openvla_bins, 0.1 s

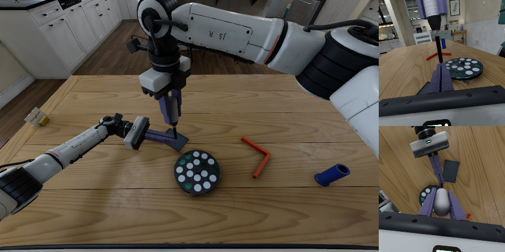R -52 -31 455, 0 64 77, 58 -63 52, 33. L -62 54 561, 98 21 -2, -18 75 -63, 2. Base. Head 0 50. Camera 547, 0 -64 -77

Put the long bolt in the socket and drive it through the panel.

128 127 127 128 128 128 0 128 128 128 128 128 128 7 128 128 128 128 128
